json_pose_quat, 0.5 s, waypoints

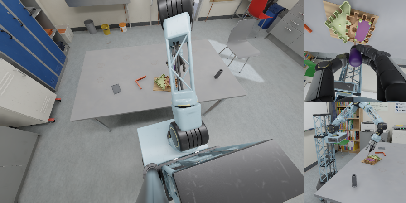R 642 -188 203, -42 17 -89, -19 -98 -10, 27, tips 0 -26 175, 30 10 177, 0 24 177, -30 95 176. Base. Camera 3 186 877, 47 -13 -88, -26 -96 0
{"arm": {"position": [0.642, -0.188, 0.203], "rotation": [0.070, -0.969, 0.081, 0.221], "gripper": 0.027, "thumb": [0.000, -0.026, 0.175], "index": [0.030, 0.010, 0.177], "middle": [0.000, 0.024, 0.177], "ring": [-0.030, 0.095, 0.176]}, "base": [0.000, 0.000, 0.000]}

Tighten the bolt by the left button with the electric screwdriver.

{"arm": {"position": [0.650, -0.189, 0.213], "rotation": [0.046, -0.983, 0.083, 0.154], "gripper": 0.012, "thumb": [0.000, -0.003, 0.166], "index": [0.030, -0.004, 0.171], "middle": [0.000, 0.003, 0.168], "ring": [-0.030, 0.094, 0.176]}}
